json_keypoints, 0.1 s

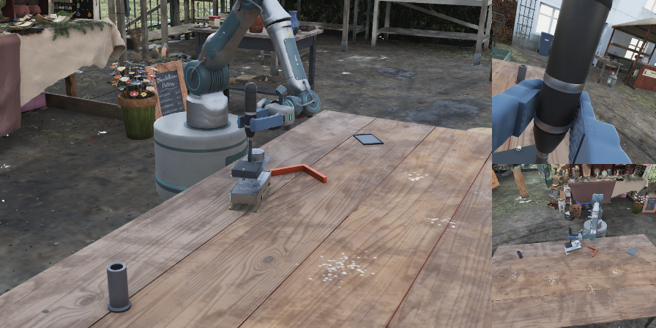R 411 -398 233, -29 -96 -3, -96 29 0, 30. Base. Camera 1213 -1797 703, -46 82 -34, 87 49 1
{"arm": {"points": [446.6, -283.1, 235.9, 435.4, -405.1, 232.8, 387.6, -390.5, 232.6]}, "base": [0.0, 0.0, 0.000]}

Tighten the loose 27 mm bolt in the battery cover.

{"arm": {"points": [447.0, -282.8, 233.6, 421.2, -400.4, 229.9, 401.9, -394.4, 229.9]}}
